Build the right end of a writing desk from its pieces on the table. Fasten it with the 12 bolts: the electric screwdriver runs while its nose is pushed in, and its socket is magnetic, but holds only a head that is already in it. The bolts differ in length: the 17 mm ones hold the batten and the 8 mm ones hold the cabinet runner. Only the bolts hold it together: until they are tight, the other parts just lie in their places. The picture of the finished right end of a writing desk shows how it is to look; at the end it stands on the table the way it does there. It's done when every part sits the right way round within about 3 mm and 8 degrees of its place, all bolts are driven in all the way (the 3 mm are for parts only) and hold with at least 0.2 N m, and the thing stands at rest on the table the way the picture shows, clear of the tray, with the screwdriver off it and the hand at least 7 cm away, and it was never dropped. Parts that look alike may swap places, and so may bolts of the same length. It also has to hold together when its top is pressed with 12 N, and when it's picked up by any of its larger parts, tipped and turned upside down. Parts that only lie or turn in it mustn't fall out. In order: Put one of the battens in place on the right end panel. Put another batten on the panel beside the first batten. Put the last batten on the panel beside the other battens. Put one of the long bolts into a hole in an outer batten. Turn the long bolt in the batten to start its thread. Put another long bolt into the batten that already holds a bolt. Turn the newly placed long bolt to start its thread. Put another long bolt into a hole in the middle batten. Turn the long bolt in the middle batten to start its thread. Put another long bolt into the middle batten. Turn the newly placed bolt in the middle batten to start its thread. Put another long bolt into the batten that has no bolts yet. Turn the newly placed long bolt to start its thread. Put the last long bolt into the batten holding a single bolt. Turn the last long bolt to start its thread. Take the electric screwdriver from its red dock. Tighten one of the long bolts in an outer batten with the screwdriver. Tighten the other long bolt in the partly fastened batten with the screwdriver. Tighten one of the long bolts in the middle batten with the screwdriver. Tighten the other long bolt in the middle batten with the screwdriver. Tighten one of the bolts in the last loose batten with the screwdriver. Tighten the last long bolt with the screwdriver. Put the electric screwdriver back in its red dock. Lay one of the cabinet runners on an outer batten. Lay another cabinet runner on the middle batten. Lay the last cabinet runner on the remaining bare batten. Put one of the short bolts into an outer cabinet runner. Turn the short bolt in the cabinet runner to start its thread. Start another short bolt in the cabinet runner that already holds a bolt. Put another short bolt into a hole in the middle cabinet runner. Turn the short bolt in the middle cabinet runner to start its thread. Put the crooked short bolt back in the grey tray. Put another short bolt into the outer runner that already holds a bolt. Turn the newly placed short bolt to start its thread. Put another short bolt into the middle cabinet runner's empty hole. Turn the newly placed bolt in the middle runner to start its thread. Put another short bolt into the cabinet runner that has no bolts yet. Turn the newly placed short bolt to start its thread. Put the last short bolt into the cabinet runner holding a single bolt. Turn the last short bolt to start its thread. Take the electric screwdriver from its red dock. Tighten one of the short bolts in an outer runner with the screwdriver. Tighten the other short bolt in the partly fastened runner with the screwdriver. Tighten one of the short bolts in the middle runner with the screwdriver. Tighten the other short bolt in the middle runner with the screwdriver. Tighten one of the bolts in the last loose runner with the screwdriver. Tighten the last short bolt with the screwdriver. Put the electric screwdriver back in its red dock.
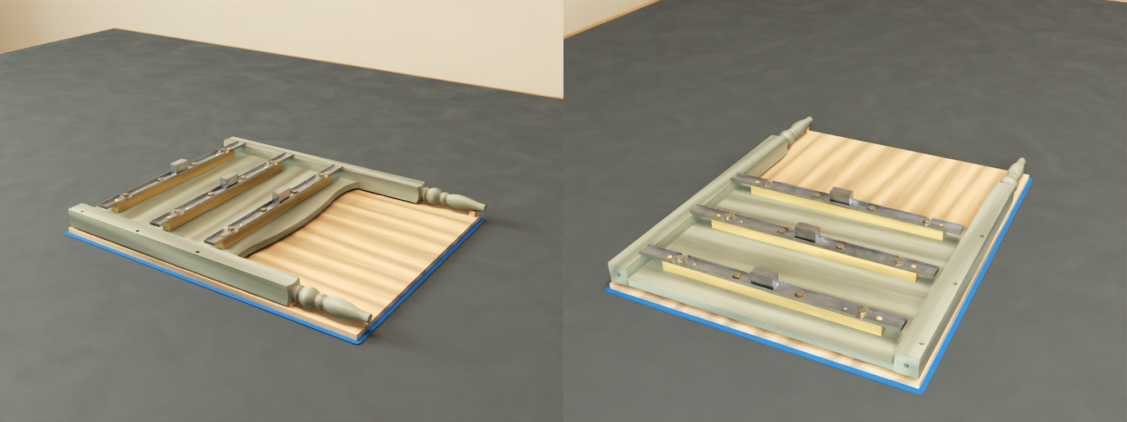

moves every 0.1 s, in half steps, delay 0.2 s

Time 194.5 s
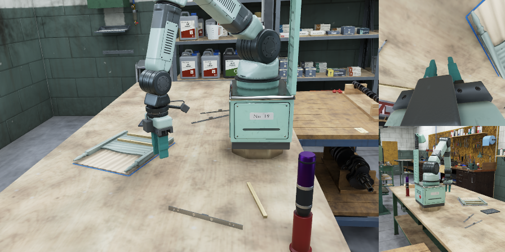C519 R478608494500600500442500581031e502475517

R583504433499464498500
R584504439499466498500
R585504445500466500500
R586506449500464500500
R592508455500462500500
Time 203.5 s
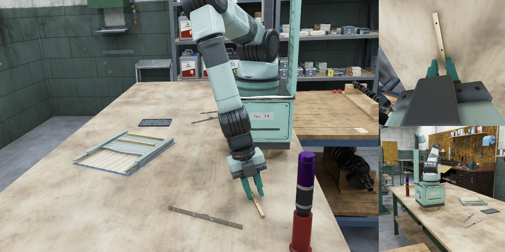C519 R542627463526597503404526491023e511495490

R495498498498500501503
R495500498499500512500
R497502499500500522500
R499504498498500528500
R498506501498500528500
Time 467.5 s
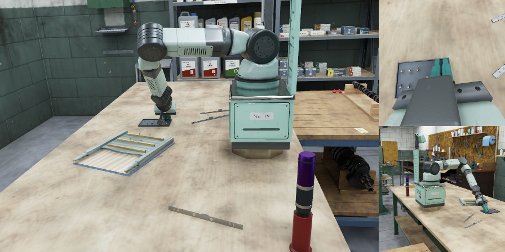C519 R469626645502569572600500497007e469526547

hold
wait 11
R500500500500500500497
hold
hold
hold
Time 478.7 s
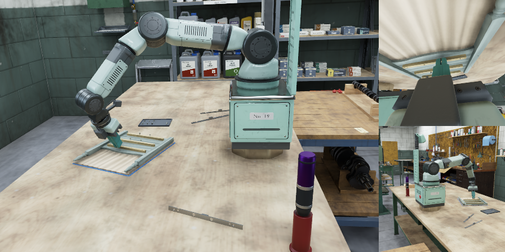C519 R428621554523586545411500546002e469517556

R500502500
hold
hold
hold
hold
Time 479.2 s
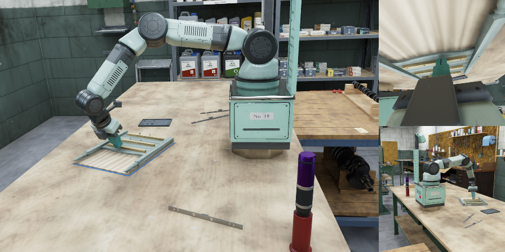C519 R428622554523586545411500546002e469517556

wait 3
R500502500
R500504500
R500504500
R500504500
R500504500
R501504502e499506507
R501504502
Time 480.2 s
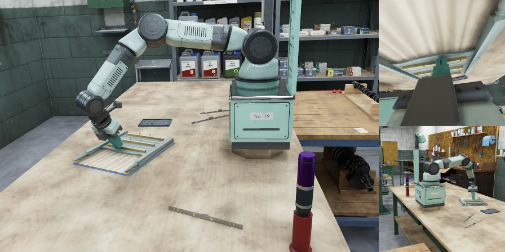C519 R428623554523586545411500546002e469518556

hold
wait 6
R500500500500500500515
R500500500500500500514
hold
hold
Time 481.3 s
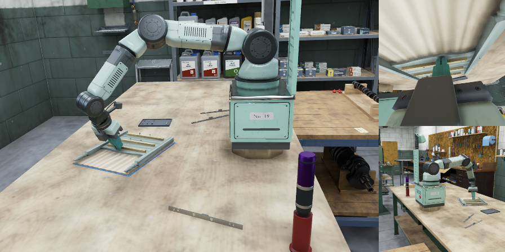C519 R428623555523586545411500546003e469519557

hold
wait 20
R500500500496500502503
R500498500491500504500
R500496500483500511500
R501494502472500516500
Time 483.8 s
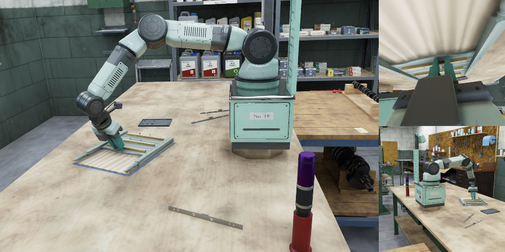C519 R428623555522587543411500546019e469517559

R500492504464500518500
R503494505460500519500
R504494507460494519500
R503494505466480517500
R502496504474462510500
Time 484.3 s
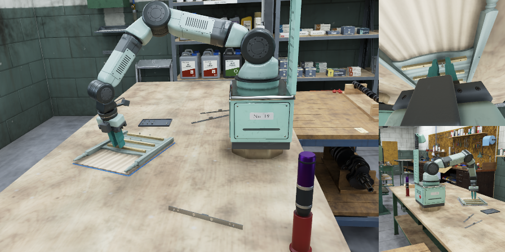C519 R429622555508598516411500545019e475505577

R502498504487442504500
R501502502494426501500e509518540
R501502502498416501500
R501500502500416500500
R500500500500416500500
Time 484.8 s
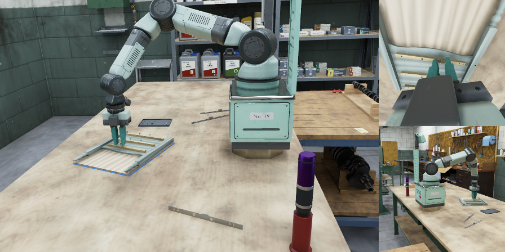C519 R429621556500600500400500497019e478507590

R500500500500414500500
R501500497500416500500e504520522
R502502499500416500500
R500504500500418500500
R500504500500430500500
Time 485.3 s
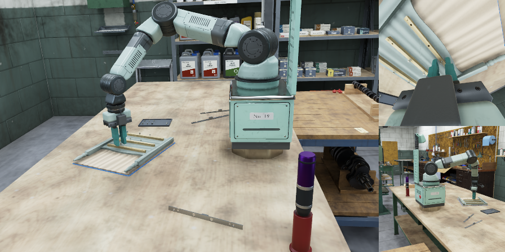C519 R429621556500600500432500427019e479511596

R500502500500448500500
R500502500500468500500
R500500500500486500500
hold
hold
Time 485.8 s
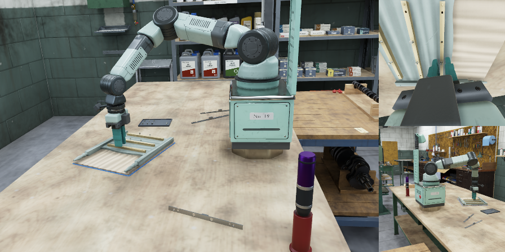C519 R429622556500600500475500403019e480514597

hold
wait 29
R500500500500500500495
hold
R500500500500500500495
hold
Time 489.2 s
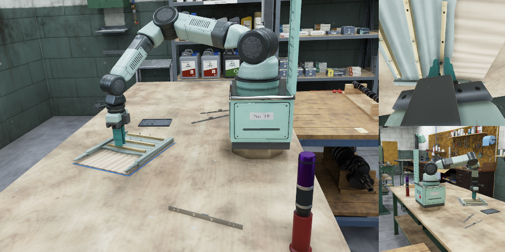C519 R429622556500600500476500403014e480514597

R500500500500500500497
hold
R500500500500500500497
hold
hold
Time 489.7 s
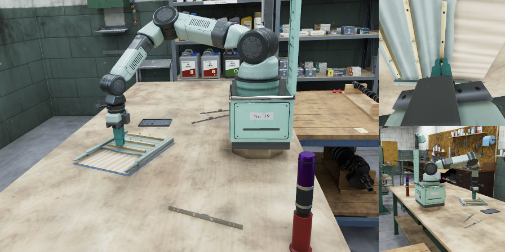C519 R429622556500600500476500403006e480514597

R500500500500500500505
hold
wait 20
R498502501
hold
hold
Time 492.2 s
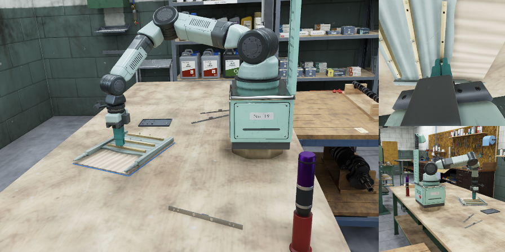C519 R429622556500600500476500403006e480514597

R500504500
R500502500
hold
R500502504
hold
R500502504
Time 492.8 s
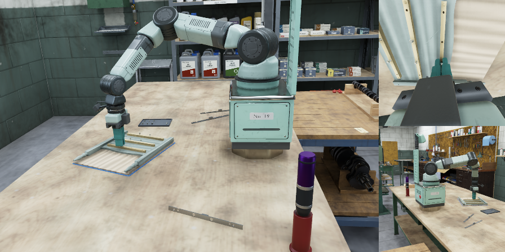C519 R429622556500600500476500403006e480514597

hold
hold
R498502501500506500500
R498502501500522500500
R500502500503542501500
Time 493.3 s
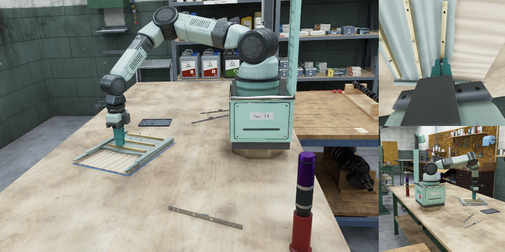C519 R429622556500600499475499403006e480514598

R500502500503566501500
R500502500500582500500
R500502500500592500500
R500502500500596500500
R500502500500594500500
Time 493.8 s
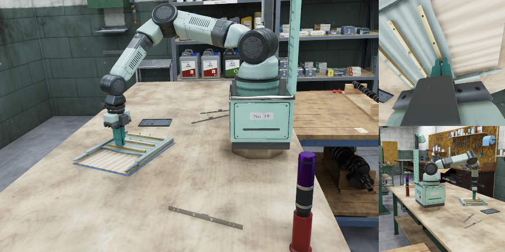C519 R429622556500600499428500430006e479510593

R501502502502594499500
R503502501502594499500
R500502500500596500500
R502502499500594500500
R500502500499596498500
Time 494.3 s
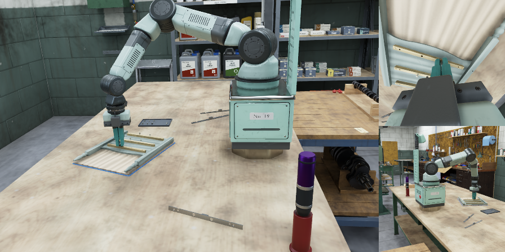C519 R429622556499600500401499511006e478504585

R502502499499592498500
R500502500500594500500
R500502500502596499500
R500502500500594500500
R500502500500594500500
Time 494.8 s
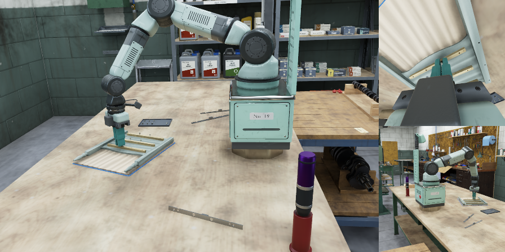C519 R429622556500600500455500589006e477500576

R500502500500594500500
R500502500500592500500
R502502499500596500500
R502502499500596500500
R500500500500594500500
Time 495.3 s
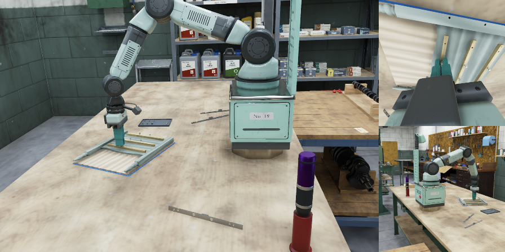C519 R429622557500600500540500592006e476497567

R500502500500594500500
R499502498500596500500
R499502498500594500500
R500502500500594500500
R500502500500594500500
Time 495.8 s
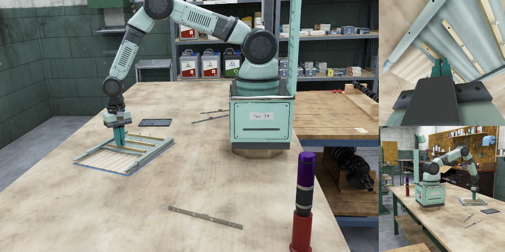C519 R429622557500600500594500535006e476496557

R500500500500594500500
R500502500500594500500
R500502500500596500500
R499502498500594500500
R499502498502594499500
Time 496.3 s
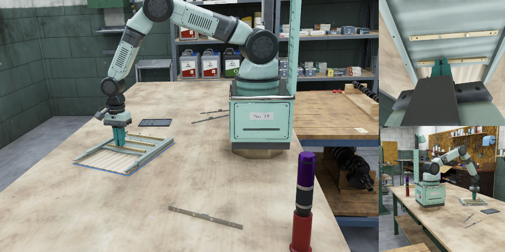C519 R429622557500600499587500450006e476497548

R499502498502592499500
R499500498500590500500
R500500500501586502500
R500502500501570502500
R500502500500550500500
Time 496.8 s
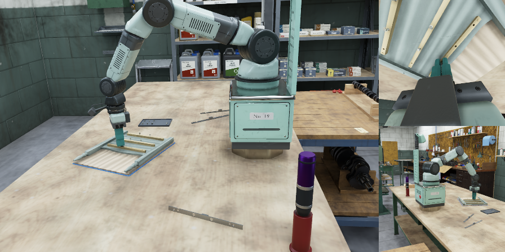C519 R429622556500600500517500401006e477500538

R498502501500528500500
hold
hold
hold
Re505530442
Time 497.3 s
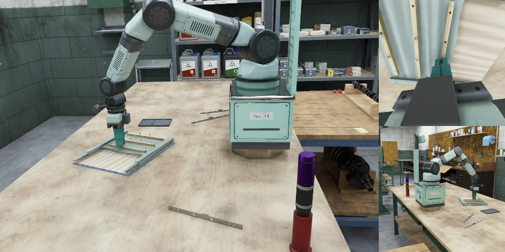C519 R429622556500600500484500401006e477501536

hold
hold
R498502501
hold
hold
hold
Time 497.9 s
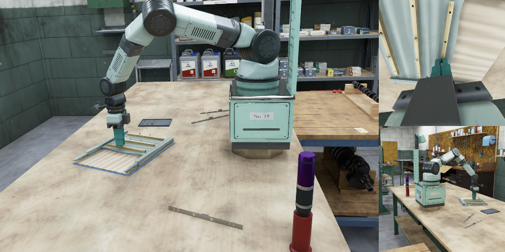C519 R429622556500600500484500401006e478504528

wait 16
R500500500
hold
hold
R500498500
hold
hold
hold
hold
hold
hold
hold
hold
hold
hold
hold
hold
R499498498500500500514
R499498498500500500508
hold
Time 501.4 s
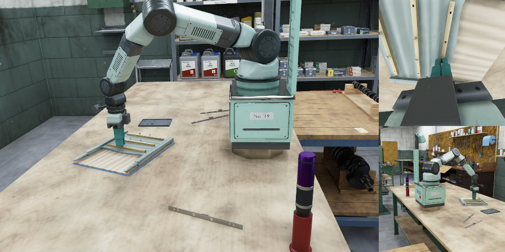C519 R429622556500600500485500401007e478504528

R500498500
hold
hold
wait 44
R500494500
R500484500
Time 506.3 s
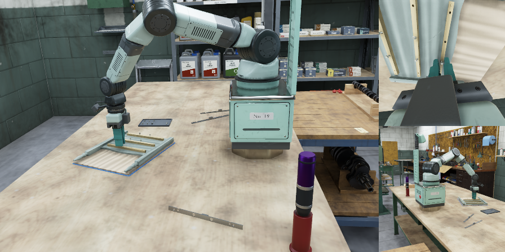C519 R429622556500600500485500401014e478504528

R500478500500494500500
R500480500500480500500
R501484502500466500500
R503486505500452500500
R504486507500444500500
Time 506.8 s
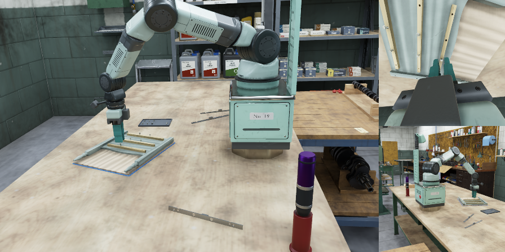C519 R429617556500600500499500400014e479500529

R504486507500438500500
R504490509500436500500
R505488511500438500500
R508490512500438500500
R507490514502438499500
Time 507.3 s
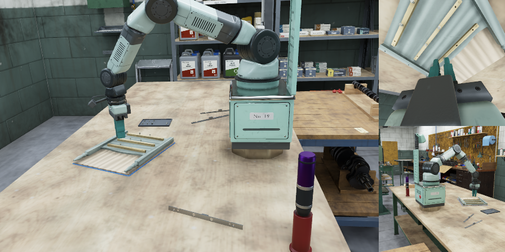C519 R430613559500600500558500418014e480494536

R510492515501436497500
R510492515499438498500
R510492520500438500503
R511492517500438500500
R511492517502436499500
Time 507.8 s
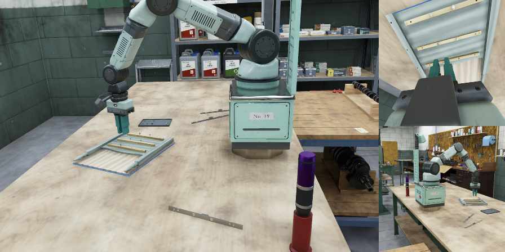C519 R433612563500600501591500459014e481490544

R510494520502436499496
R511494522502436499495
R511494522500438500500
R512496521500438500500
R513496523503440501500
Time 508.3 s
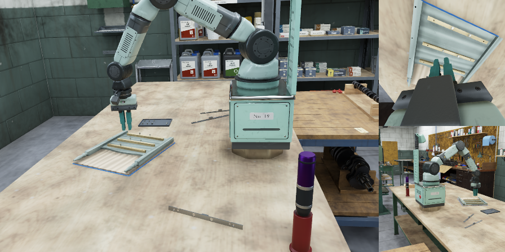C519 R436610569500600502597500523012e482485553

R511496523503438501500
R514496524503438501500
R514496524501438502503
R514496524501438502500
R515496526501438502500
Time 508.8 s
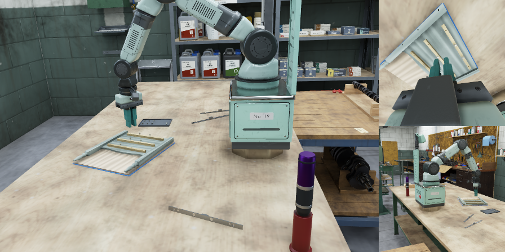C519 R439609575497600503572500569012e484482563

R516496528501438502500
R515496531501436502503
R515496531502436504503
R517496530502438504494
R518498531502438504500
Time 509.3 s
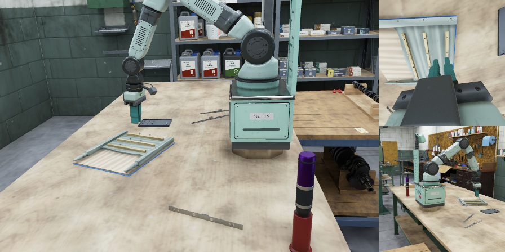C519 R443608582494600501521500598015e488479576

R518500533500438504500
R519500535498438505500
R523500538498438505500
R523498538498438505500
R525500541496436506500
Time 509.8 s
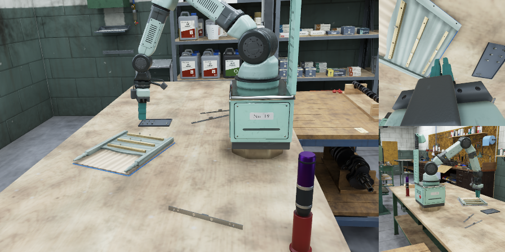C519 R449607593490599495458500591009e495479592

R525502543495438504500
R527504547494440505503
R529504550492438506503
R530504557490438507503
R532506562488442508497
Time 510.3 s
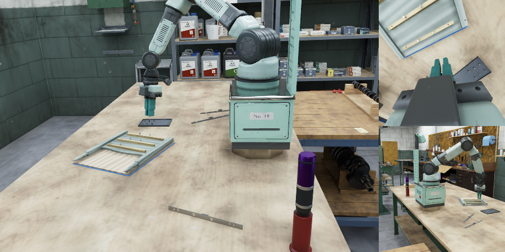C519 R455608604490598485418500557012e509484616

R533510564486450507500
R533514564485458505500
R531516558484468503500
R527518547484480503500
R521520539486488503500
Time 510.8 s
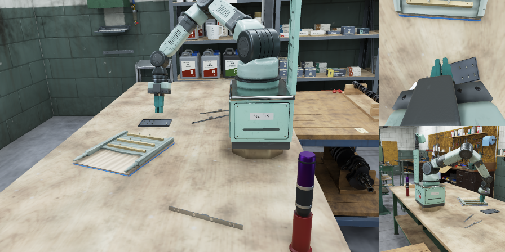C519 R463611620495595469402500517007e527500636

R514520529487496502500
R509518518492500502500
R507516510494502501500
R504512507494502501500
R502510504496502500500
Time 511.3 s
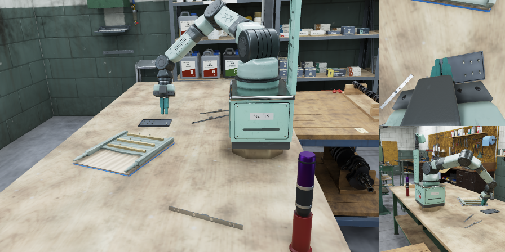C519 R467615627495591459401500513007e533511642

R501506502498502501500
hold
R500502500
hold
hold
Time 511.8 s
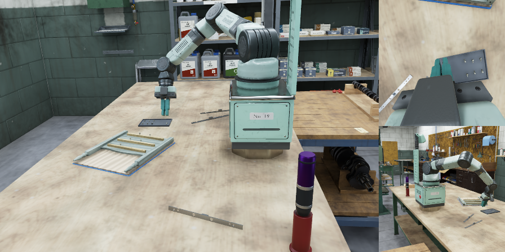C519 R467617628494590457401500514007e534513643

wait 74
R500492500
R502482499
R502478499
R501478497
R501492497
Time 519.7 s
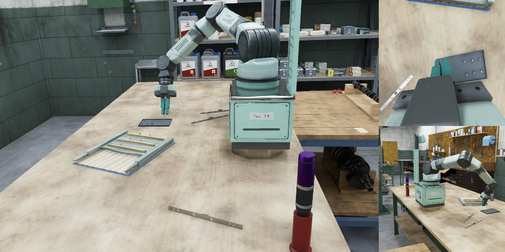C519 R467613628494590457401500514007e534511642

R500510500
R500520500
R500518500
R500516500
R500512500
